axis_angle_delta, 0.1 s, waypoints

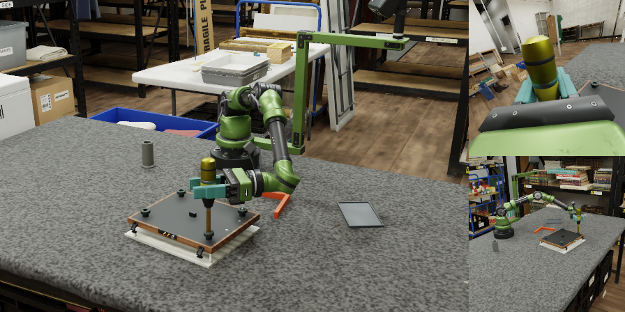R 590 191 185, 65 -76 1, -76 -65 -1, 41. Camera 1615 794 731, -84 -41 -36, -44 90 1

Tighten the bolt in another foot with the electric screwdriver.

position: -0.2 0.0 -0.6; rotation: -0.36 0.62 -0.69 0.9; gripper: 3.2
